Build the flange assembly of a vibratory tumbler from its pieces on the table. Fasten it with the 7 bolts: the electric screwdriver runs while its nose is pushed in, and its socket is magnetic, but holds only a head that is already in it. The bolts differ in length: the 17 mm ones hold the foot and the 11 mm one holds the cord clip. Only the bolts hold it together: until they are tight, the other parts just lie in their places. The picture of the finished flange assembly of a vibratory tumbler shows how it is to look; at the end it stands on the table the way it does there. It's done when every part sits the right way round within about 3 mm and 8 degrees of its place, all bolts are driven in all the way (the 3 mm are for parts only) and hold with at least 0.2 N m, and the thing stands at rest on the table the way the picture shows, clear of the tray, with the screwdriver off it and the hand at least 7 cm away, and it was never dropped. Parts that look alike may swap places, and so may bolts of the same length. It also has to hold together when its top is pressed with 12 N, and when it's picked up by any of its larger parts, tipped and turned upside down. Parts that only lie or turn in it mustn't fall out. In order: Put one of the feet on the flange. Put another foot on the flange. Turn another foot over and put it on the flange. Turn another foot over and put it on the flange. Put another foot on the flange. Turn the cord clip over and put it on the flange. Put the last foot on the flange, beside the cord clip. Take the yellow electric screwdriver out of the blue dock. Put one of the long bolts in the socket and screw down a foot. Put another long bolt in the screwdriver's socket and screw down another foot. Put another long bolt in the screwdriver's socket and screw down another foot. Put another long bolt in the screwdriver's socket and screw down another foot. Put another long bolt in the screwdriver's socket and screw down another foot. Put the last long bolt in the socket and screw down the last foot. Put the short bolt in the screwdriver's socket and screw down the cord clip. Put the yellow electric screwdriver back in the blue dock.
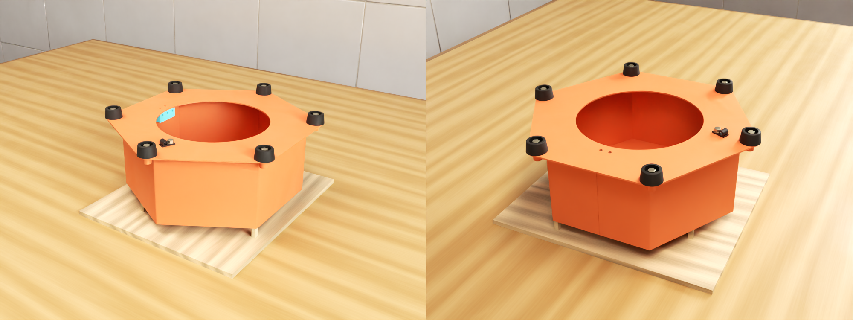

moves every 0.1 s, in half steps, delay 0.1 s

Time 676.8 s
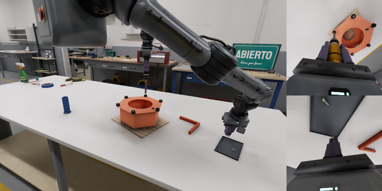C520 R616604415506592538401502511003e552514356 L512543492502600500492500400036e453432518

R500500500
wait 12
L501502502
L500504503
L500506503
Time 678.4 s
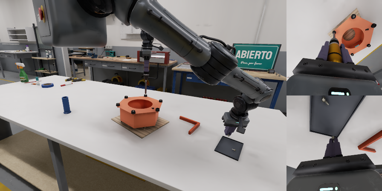C520 R616604415506592538401502511003e552514356 L512544492502600500492500400036e454432518

L500506500
L500504500
L500502500
hold
hold
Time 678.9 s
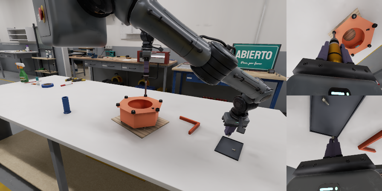C520 R616604415506592538401502511003e552514356 L512545493502600500492500400036e454433518

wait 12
L502502499
L500502497
L500502494
hold
hold
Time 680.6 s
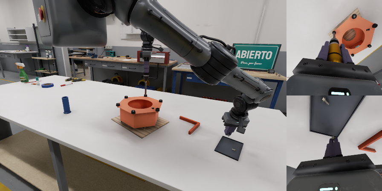C520 R616604415506592538401502511003e552514356 L512545492502600500492500400036e454433517

L500500497
hold
hold
hold
